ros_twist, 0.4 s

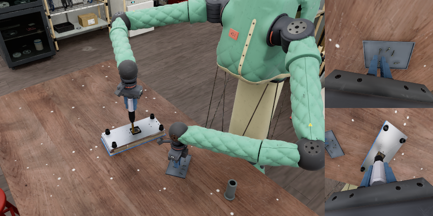R 731 -143 228, 0 -1 -100, 58 -82 1, 29. L 676 149 37, 0 0 -100, -91 -42 0, 10. Base. Camera 1261 791 1061, -48 -62 -62, -79 61 0

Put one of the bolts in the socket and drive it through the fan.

right_twist: {linear: {x: -0.003, y: -0.006, z: 0.001}, angular: {x: 0.00, y: 0.00, z: 0.00}}
right_gripper: {position: 0.019}
left_twist: {linear: {x: 0.000, y: 0.000, z: 0.000}, angular: {x: 0.00, y: 0.00, z: 0.00}}
left_gripper: {position: 0.010}
cmd_vel: {linear: {x: 0.000, y: 0.000}, angular: {z: 0.000}}
